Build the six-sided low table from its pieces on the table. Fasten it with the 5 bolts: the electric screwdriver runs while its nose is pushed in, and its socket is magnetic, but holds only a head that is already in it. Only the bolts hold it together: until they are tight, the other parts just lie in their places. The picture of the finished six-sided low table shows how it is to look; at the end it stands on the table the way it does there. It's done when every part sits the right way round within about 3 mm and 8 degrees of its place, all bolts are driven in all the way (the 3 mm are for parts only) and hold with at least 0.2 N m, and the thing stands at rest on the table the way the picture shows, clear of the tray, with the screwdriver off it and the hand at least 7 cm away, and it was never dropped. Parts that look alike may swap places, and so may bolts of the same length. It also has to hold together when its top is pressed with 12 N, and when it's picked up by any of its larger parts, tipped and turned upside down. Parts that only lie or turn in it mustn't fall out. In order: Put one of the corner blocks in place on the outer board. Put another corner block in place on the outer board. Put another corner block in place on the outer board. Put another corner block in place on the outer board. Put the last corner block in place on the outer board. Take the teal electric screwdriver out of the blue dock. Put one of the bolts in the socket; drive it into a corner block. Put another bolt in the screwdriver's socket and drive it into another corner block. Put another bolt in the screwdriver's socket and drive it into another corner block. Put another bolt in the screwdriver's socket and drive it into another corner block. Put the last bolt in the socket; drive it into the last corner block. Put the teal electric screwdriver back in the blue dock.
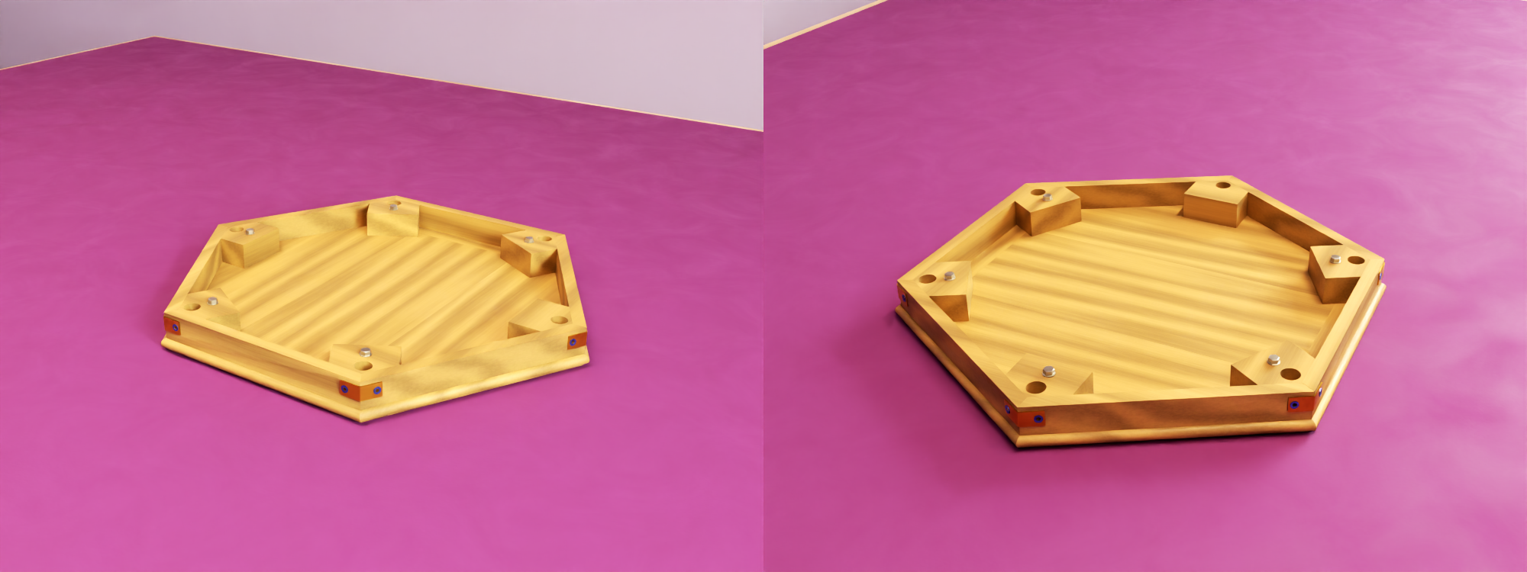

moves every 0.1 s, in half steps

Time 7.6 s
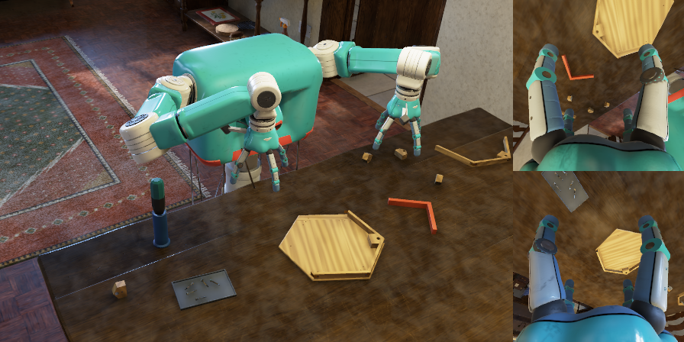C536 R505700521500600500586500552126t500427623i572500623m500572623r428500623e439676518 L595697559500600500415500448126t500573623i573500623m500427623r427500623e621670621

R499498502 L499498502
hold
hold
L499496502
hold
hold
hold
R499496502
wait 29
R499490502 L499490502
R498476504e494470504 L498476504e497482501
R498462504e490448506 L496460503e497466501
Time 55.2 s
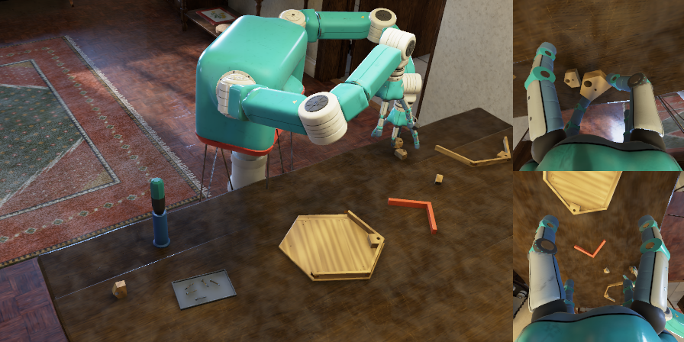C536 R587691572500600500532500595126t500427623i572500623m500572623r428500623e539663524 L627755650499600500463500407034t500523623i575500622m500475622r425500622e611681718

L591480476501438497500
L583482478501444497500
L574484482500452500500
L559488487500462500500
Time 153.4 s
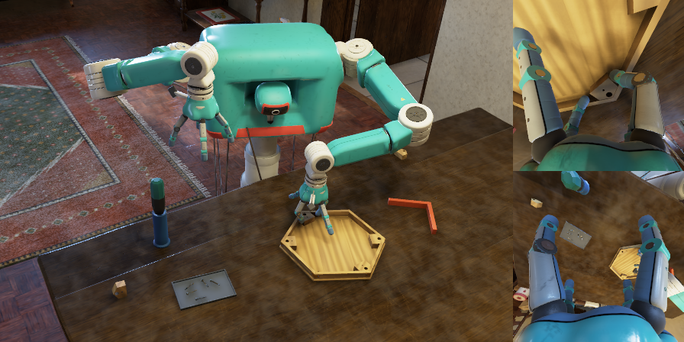C536 R469691539500600500599500516126t500427623i572500623m500572623r428500623e407664566 L545770565498600502417500444047t500530623i593500611m500470623r407500612e614702586

L500450500i503500497r498500498
L498452500i502500498r498500498
L498460502
L498472502r498500498
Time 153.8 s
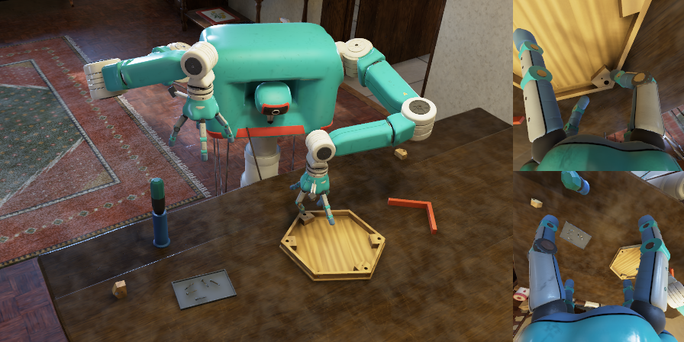C536 R469691539500600500599500516126t500427623i572500623m500572623r428500623e407664566 L545761564498600502417499444047t500530623i592500612m500470623r409500613e615697585

Li502500498r498500498
hold
Li502500498r497500497
Li502500498
Li502500498
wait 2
Li504500497
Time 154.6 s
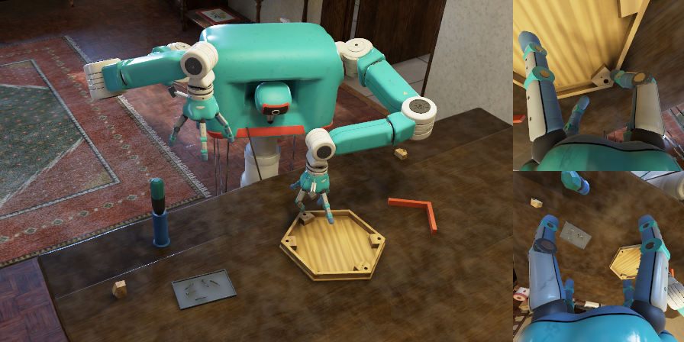C536 R469691539500600500599500516126t500427623i572500623m500572623r428500623e407664566 L545760564498600502417500444047t500530623i590500614m500470623r410500614e614696585

hold
hold
Li503500497
Li503500497
Li503500497
Li502500498
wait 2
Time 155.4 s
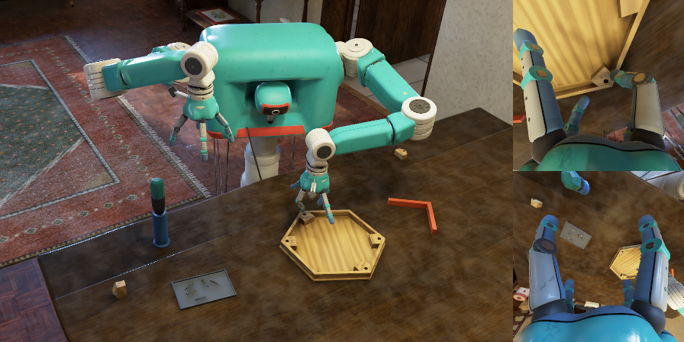C536 R469691539500600500599500516126t500427623i572500623m500572623r428500623e407664566 L545760564498600502417500444047t500530623i592500613m500470623r410500614e614696585

Li504500496
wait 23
B500500502
R506496501500498500500 L505496505 B500500509
R519496497500496500500 L515496508500496500500 B500500523
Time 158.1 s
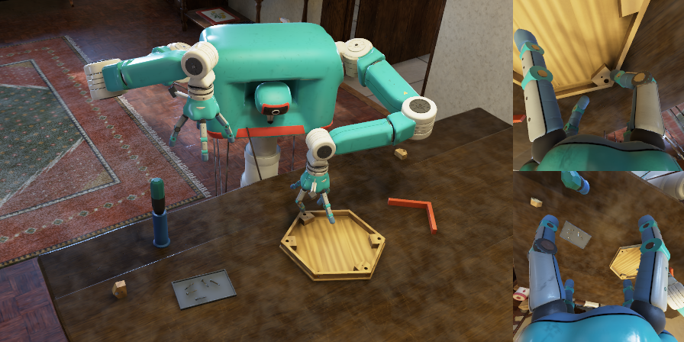C536 R470691538500600500599500517126t500427623i572500623m500572623r428500623e408664565 L546760565498600502418500443047t500530623i592500612m500470623r410500614e615696586

R536498492500492500500 L528498513500490500500 B499500539
R549496489500488500500 L535498517500488500500 B499502550
R549496491500488500500 L537498519500490500500 B499503558
R545498494500492500500 L533498517500492500500 B499505565
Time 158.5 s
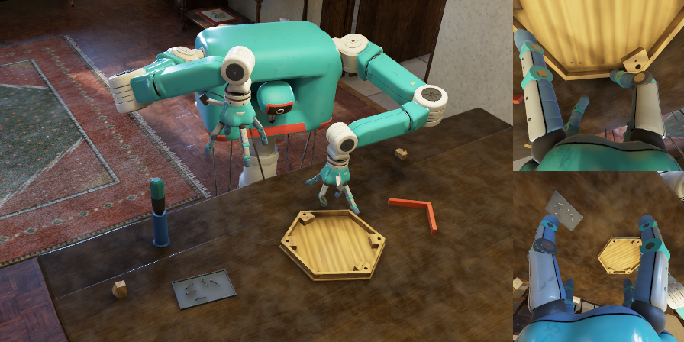C536 R494691532500600500593499538126t500427623i572500623m500572623r428500623e429664549 L563760574498600502432500427047t500530623i592500612m500470623r410500614e628695605

R538498500498492499500 L527496519500492500500 B499507570
R530496505 L521496517500494500500 B499510570
R519498506500498500500 L515498511 B498513567
R508498506500500500500 L509498505 B498515561
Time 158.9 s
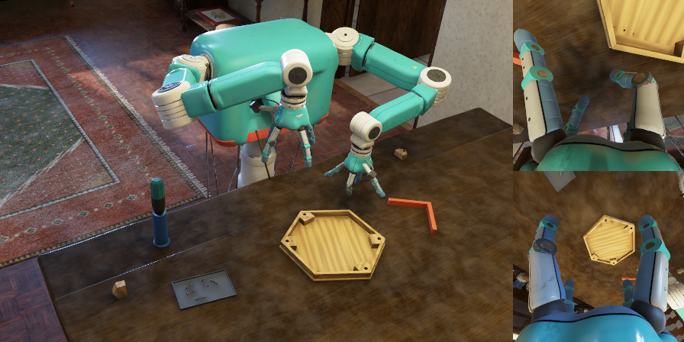C536 R525691532500600500580500560126t500427623i572500623m500572623r428500623e458664533 L581760590497600501452499412047t500530623i592500612m500470623r410500614e638695635

R494496506500504500500 L501496498500504500500 B498518554
R484496502500506500500 L495496492500506500500 B498520542
R474496499500508500500 L490496486500508500500 B498522530
R466496499500508500500 L487496480501510498500 B498524519
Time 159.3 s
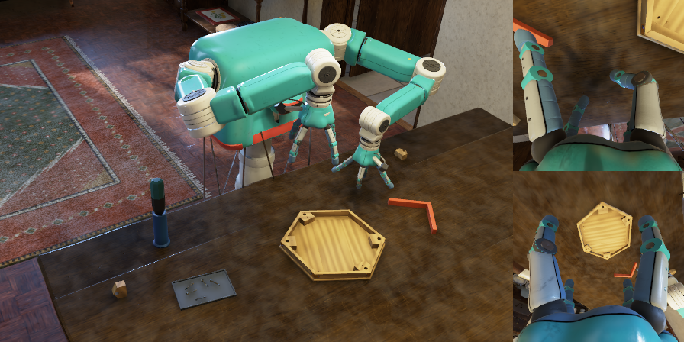C536 R537691535500600500575500567126t500427623i572500623m500572623r428500623e470664526 L587760597497600501460499408047t500530623i592500612m500470623r410500614e637695650

R463496499500510500500 L485496481501510498500
R466496499498510499500 L485496483500508500500
R476498499 L490498487500506500500
R486498499500502500500 L493498492
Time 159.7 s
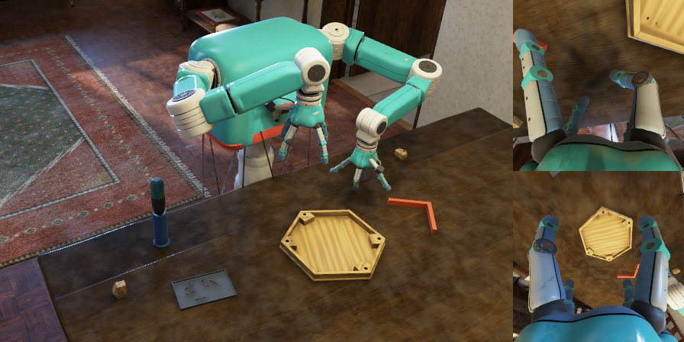C536 R531690535501600499578500563126t500427623i572500623m500572623r428500623e464664525 L585760595497600501456500410047t500530623i592500612m500470623r410500614e634695647

R492498501502502501500 L497498498
L497496498
R496496502 L497496498497502500500
R494496501
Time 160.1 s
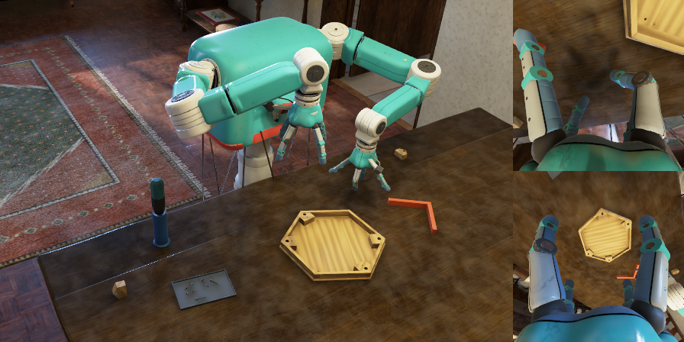C536 R530691535500600500578500563126t500427623i572500623m500572623r428500623e464664525 L584760594498600501455500411047t500530623i592500612m500470623r410500614e633695647

R494498501500502500500
L497498500
R500496503500498500500 L499498502 B500500500
hold
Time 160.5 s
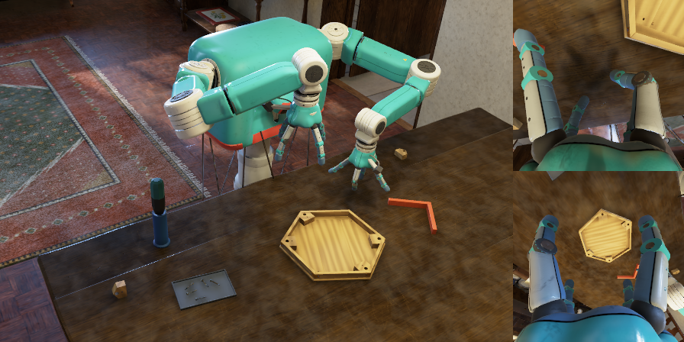C536 R530691535500600500578500562126t500427623i572500623m500572623r428500623e464664525 L584760594497600501455499411047t500530623i592500612m500470623r410500614e633695648

R498496506
R494498498500502500500 L497496497500502500500
R494500495 L497498495
hold
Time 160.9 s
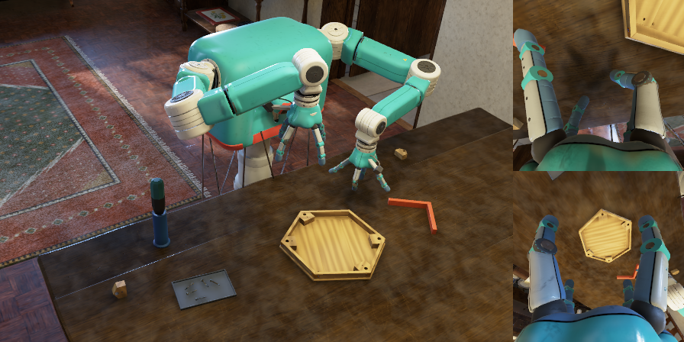C536 R530691535500600500578500563126t500427623i572500623m500572623r428500623e463664525 L584760594497600501455499411047t500530623i592500612m500470623r410500614e633695648

R498494506
R502496504 L500496503
R504498501 L502498501
L500498503
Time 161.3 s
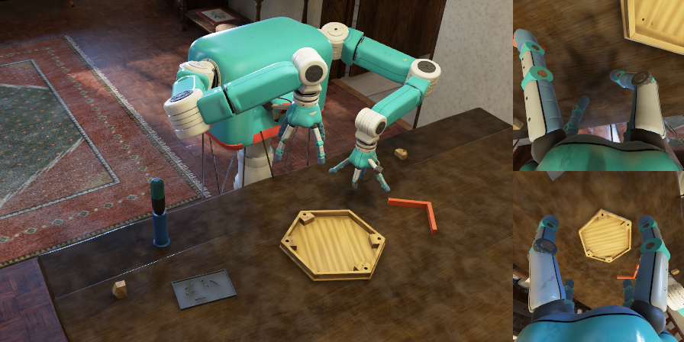C536 R530690535500600500578500562126t500427623i572500623m500572623r428500623e463664525 L584760594497600501454499411047t500530623i592500612m500470623r410500614e633695647

R500496503 L499498504500498500500
hold
hold
hold
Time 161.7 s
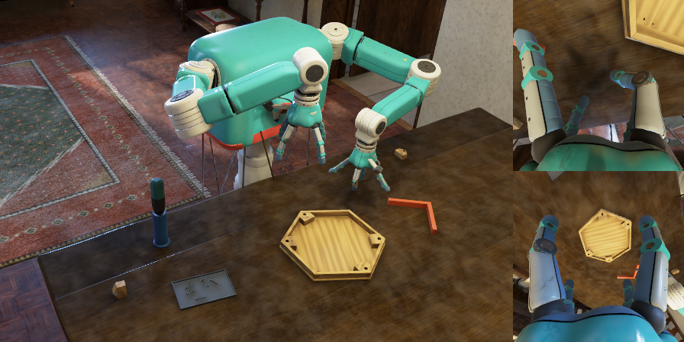C536 R530690535500600500578500562126t500427623i572500623m500572623r428500623e463664525 L584760594497600501455499411047t500530623i592500612m500470623r410500614e633695647

R499498502
hold
hold
hold
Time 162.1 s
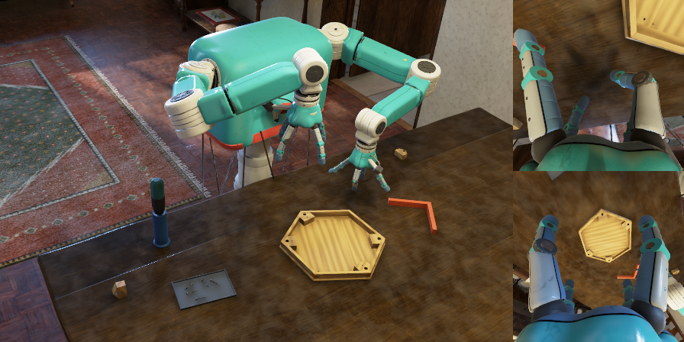C536 R530691535500600500578500562126t500427623i572500623m500572623r428500623e463664525 L584760594497600501455499411047t500530623i592500612m500470623r410500614e633695647

hold
hold
hold
hold
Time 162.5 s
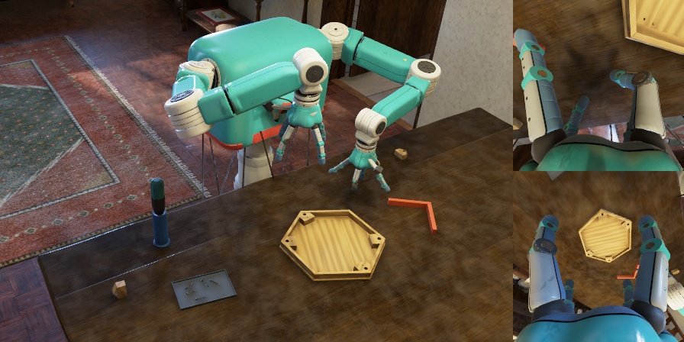C536 R530691535500600500578500562126t500427623i572500623m500572623r428500623e463664525 L584760595497600501455499411047t500530623i592500612m500470623r410500614e633695647

hold
hold
hold
hold
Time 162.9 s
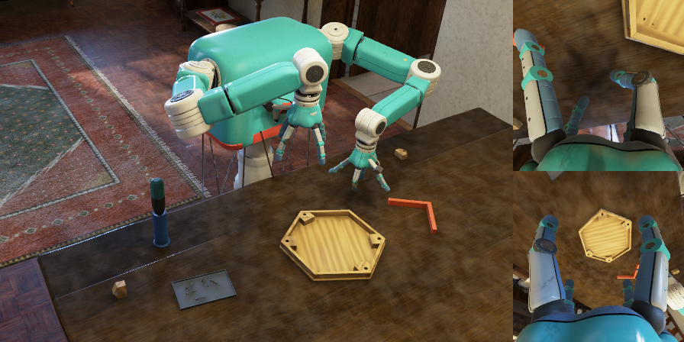C536 R530691535500600500578500562126t500427623i572500623m500572623r428500623e463664525 L584760594497600501455499411047t500530623i592500612m500470623r410500614e633695647

hold
hold
hold
hold
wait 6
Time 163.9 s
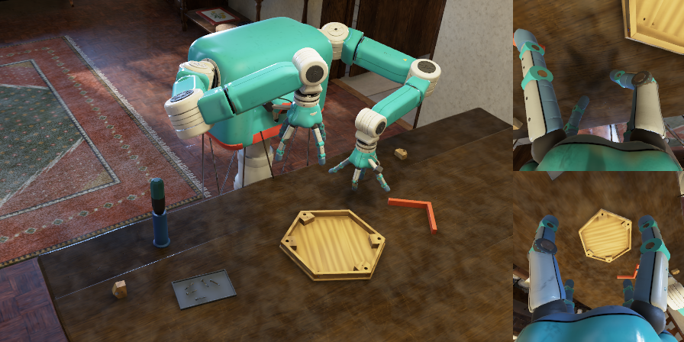C536 R530691535500600500578500562126t500427623i572500623m500572623r428500623e463664525 L584760594497600501455499411047t500530623i592500612m500470623r410500614e633695647

hold
hold
hold
hold
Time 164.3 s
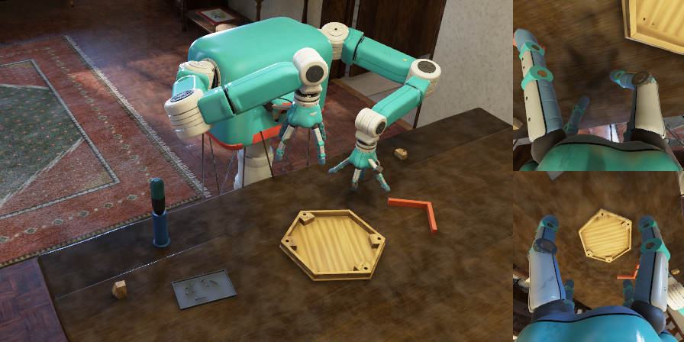C536 R530691535500600500578500562126t500427623i572500623m500572623r428500623e463664525 L584760594497600501455499411047t500530623i592500612m500470623r410500614e633695647

hold
hold
hold
hold
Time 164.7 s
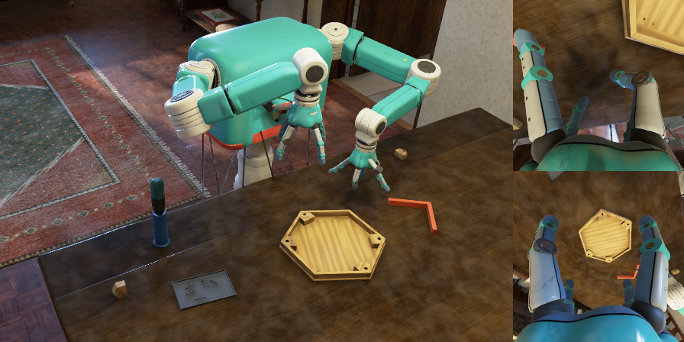C536 R530691535500600500578500562126t500427623i572500623m500572623r428500623e463664525 L584760594497600501455499411047t500530623i592500612m500470623r410500614e633695647

hold
hold
hold
hold
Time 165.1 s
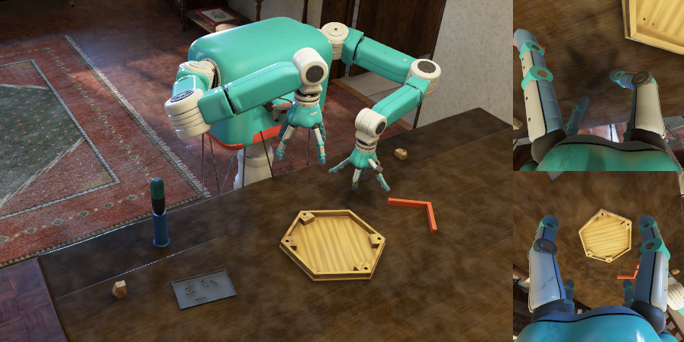C536 R530691535500600500578500562126t500427623i572500623m500572623r428500623e463664525 L584760594497600501455499411047t500530623i592500612m500470623r410500614e633695647

hold
hold
hold
hold
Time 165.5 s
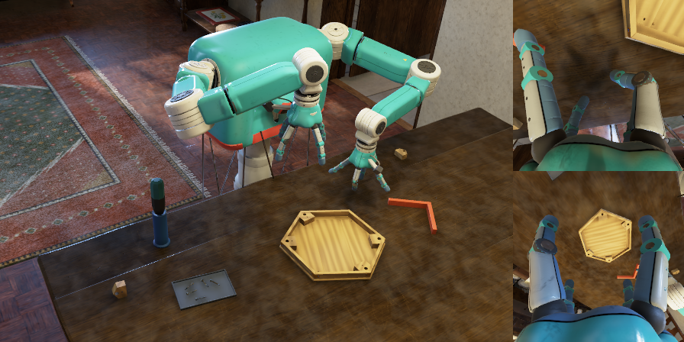C536 R530691535500600500578500562126t500427623i572500623m500572623r428500623e463664525 L584760594497600501455499411047t500530623i592500612m500470623r410500614e633695647

hold
hold
hold
hold
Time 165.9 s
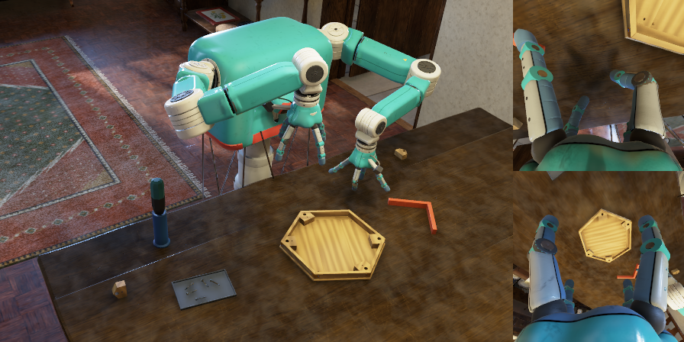C536 R530691535500600500578500562126t500427623i572500623m500572623r428500623e463664525 L584760594497600501455499411047t500530623i592500612m500470623r410500614e633695647

hold
hold
hold
hold
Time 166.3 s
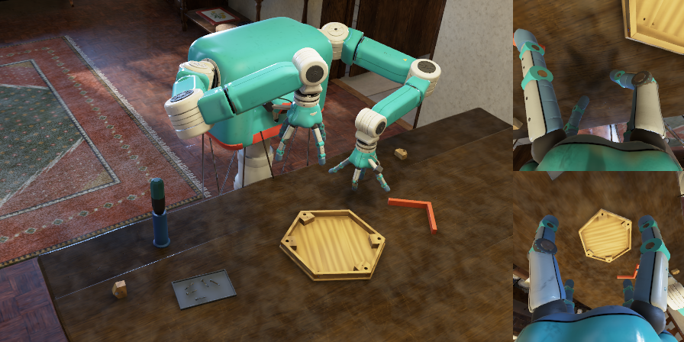C536 R530691535500600500578500562126t500427623i572500623m500572623r428500623e463664525 L584760595497600501455499411047t500530623i592500612m500470623r410500614e633695647

hold
hold
hold
hold
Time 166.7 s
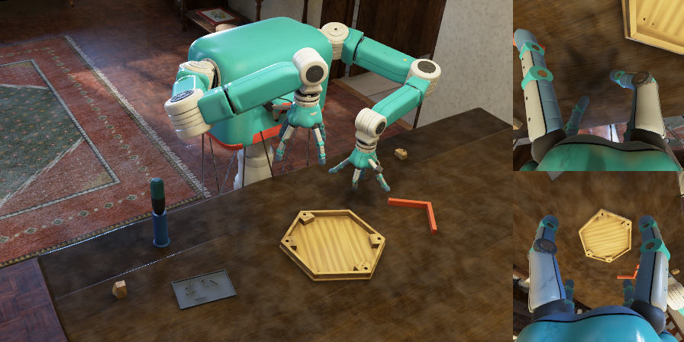C536 R530691535500600500578500562126t500427623i572500623m500572623r428500623e463664525 L584760595497600501455499411047t500530623i592500612m500470623r410500614e633695647

hold
hold
hold
hold
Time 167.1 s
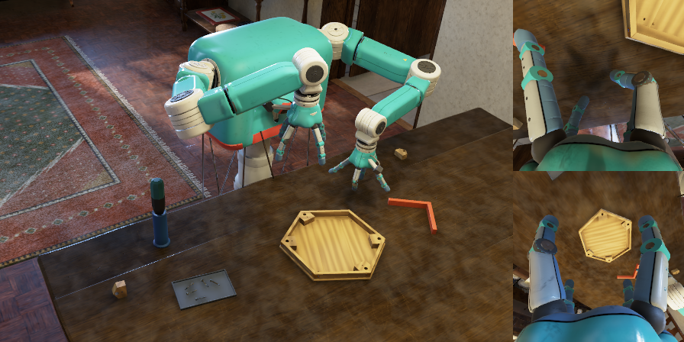C536 R530691535500600500578500562126t500427623i572500623m500572623r428500623e463664525 L584760595497600501455499411047t500530623i592500612m500470623r410500614e633695647

hold
hold
hold
hold
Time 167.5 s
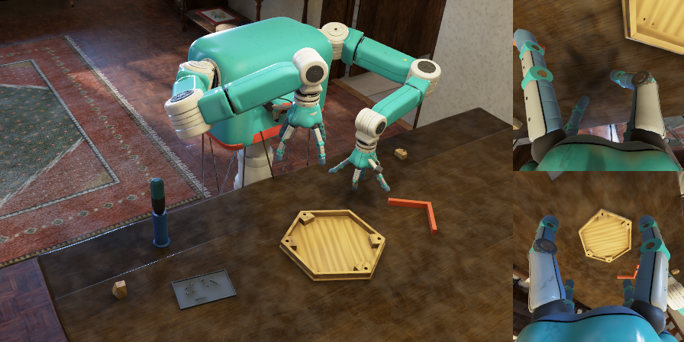C536 R530691535500600500578500562126t500427623i572500623m500572623r428500623e463664525 L584760595497600501455499411047t500530623i592500612m500470623r410500614e633695647

hold
hold
hold
hold
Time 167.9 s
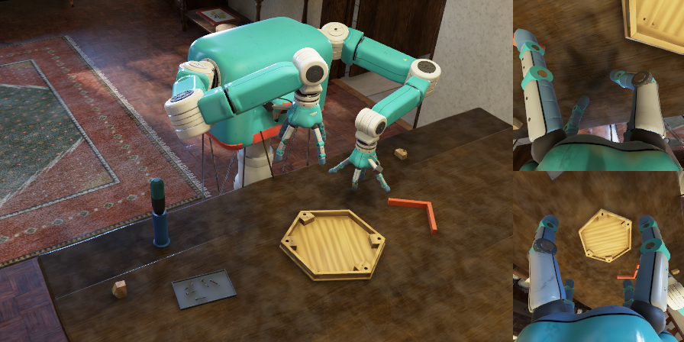C536 R530691535500600500578500562126t500427623i572500623m500572623r428500623e463664525 L584760595497600501455499411047t500530623i592500612m500470623r410500614e633695647

hold
hold
hold
hold
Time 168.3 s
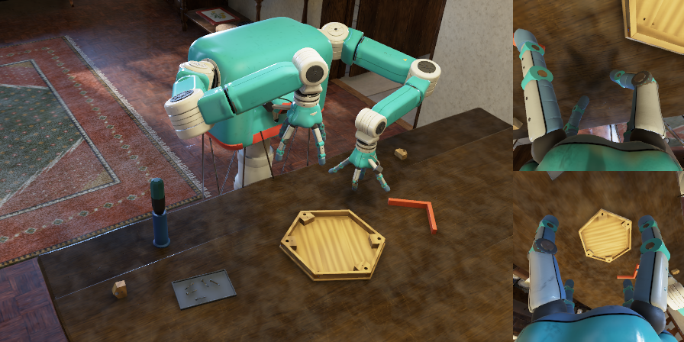C536 R530691535500600500578500562126t500427623i572500623m500572623r428500623e463664525 L584760595497600501455499411047t500530623i592500612m500470623r410500614e633695647

hold
hold
hold
hold
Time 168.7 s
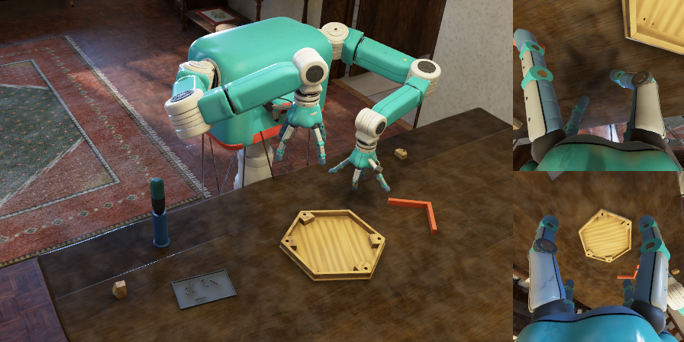C536 R530691535500600500578500562126t500427623i572500623m500572623r428500623e463664525 L584760595497600501455499411047t500530623i592500612m500470623r410500614e633695647

hold
hold
hold
hold
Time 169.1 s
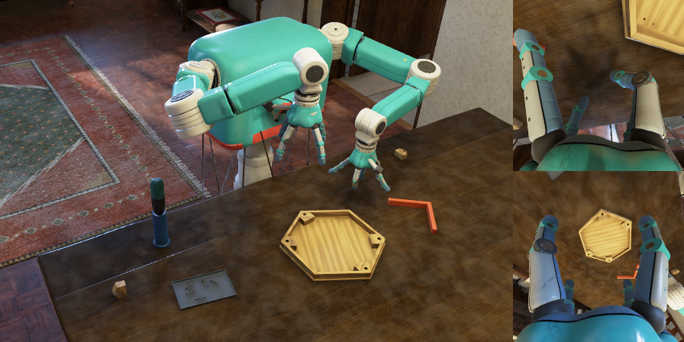C536 R530691535500600500578500562126t500427623i572500623m500572623r428500623e463664525 L584760595497600501455499411047t500530623i592500612m500470623r410500614e633695647

hold
hold
hold
hold
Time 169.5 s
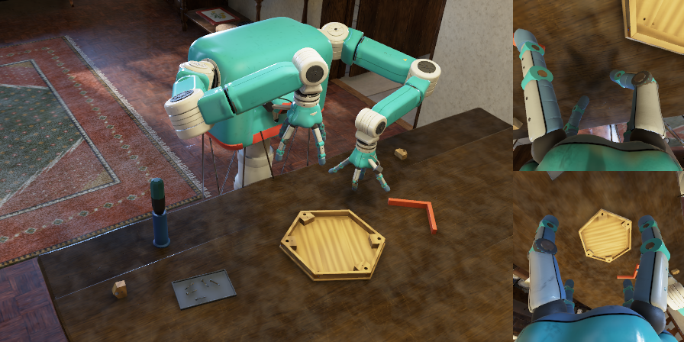C536 R530691535500600500578500562126t500427623i572500623m500572623r428500623e463664525 L584760595497600501455499411047t500530623i592500612m500470623r410500614e633695647

hold
hold
hold
hold
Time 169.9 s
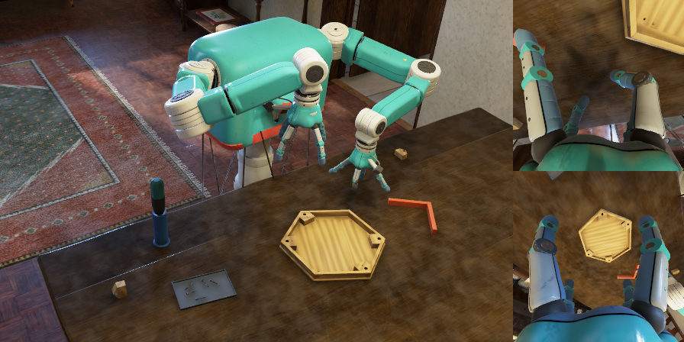C536 R530691535500600500578500562126t500427623i572500623m500572623r428500623e463664525 L584760595497600501455499411047t500530623i592500612m500470623r410500614e633695647

hold
hold
hold
hold
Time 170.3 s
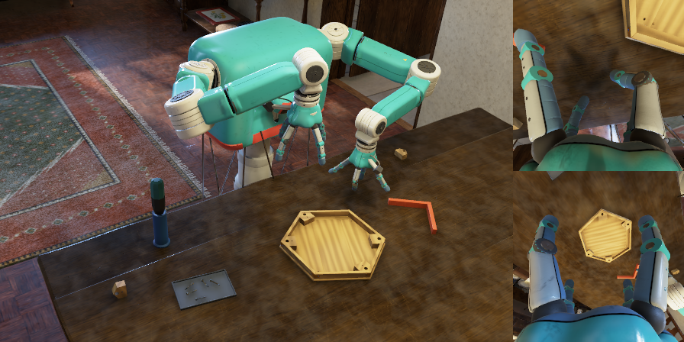C536 R530691535500600500578500562126t500427623i572500623m500572623r428500623e463664525 L584760595497600501455499411047t500530623i592500612m500470623r410500614e633695647

hold
hold
hold
hold
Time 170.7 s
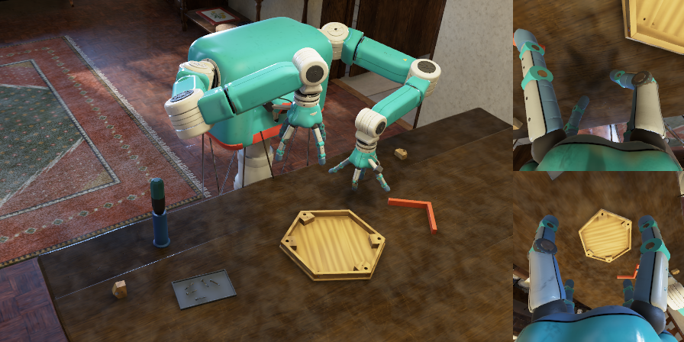C536 R530691535500600500578500562126t500427623i572500623m500572623r428500623e463664525 L584760595497600501455499411047t500530623i592500612m500470623r410500614e633695647

Ri502500499r498500499
Ri508500496r492500496
Ri516500491r484500491
Ri516500491r484500491
